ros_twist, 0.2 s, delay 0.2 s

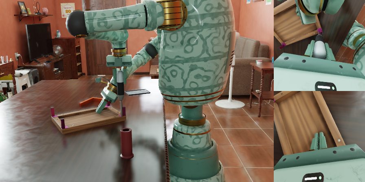R 463 64 26, 45 38 -81, 64 -77 -1, 4. L 318 99 196, 1 -2 -100, -95 -30 0, 32. Base. Camera -227 1250 483, 36 -90 -26, -93 -37 -3

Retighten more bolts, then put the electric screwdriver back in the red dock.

right_twist: {linear: {x: 0.000, y: 0.000, z: 0.000}, angular: {x: 0.00, y: 0.00, z: 0.00}}
right_gripper: {position: 0.007}
left_twist: {linear: {x: 0.000, y: 0.000, z: 0.000}, angular: {x: 0.00, y: 0.00, z: 0.00}}
left_gripper: {position: 0.023}
cmd_vel: {linear: {x: 0.000, y: 0.000}, angular: {z: 0.00}}
